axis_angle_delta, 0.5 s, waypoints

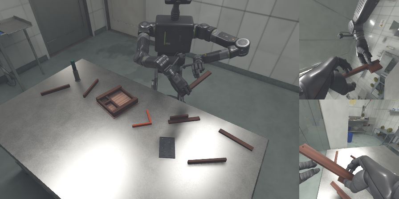R 621 69 296, -28 44 -85, 86 51 -1, 22, tips 15 29 124, 24 66 125, 6 66 125, -10 43 56, -22 42 51. L 535 139 324, 93 13 -35, -37 39 -84, 35, tips 15 -22 125, 24 -72 125, 6 -72 125, -10 -40 66, -21 -39 60. Base. Camera 1542 -95 1059, -73 -4 -68, -6 100 1

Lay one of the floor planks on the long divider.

right position: 0.0 -1.4 0.3; rotation: -0.74 -0.13 0.66 0.8; gripper: 0.7; thumb: 0.3 2.9 -1.2; index: -0.2 -1.5 -0.5; middle: 0.0 -1.4 -0.6; ring: 0.0 0.0 0.0; little: 0.1 0.0 0.0
left position: -1.9 6.6 -1.8; rotation: -0.31 0.95 0.02 21.2; gripper: 3.5; thumb: 0.0 0.0 0.0; index: 0.0 0.0 0.0; middle: 0.1 -0.1 0.0; ring: 0.0 -0.1 -0.1; little: 0.0 0.0 0.0
base: 0.0 0.0 0.0
